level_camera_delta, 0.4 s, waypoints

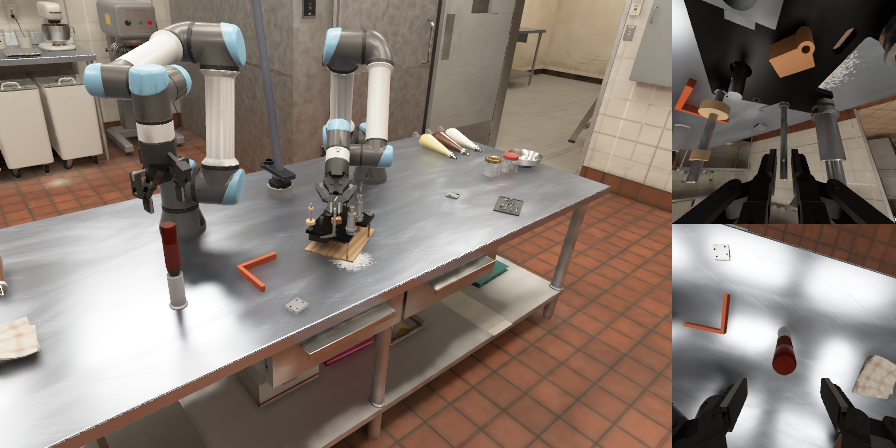R -375 476 996, -1 100 1, -60 0 -80, 76. L 23 615 1286, -2 65 -76, 100 0 -2, 16. Camera 775, 2 46 89, 100 -4 0

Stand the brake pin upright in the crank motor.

R500499500 L502466512504496502509
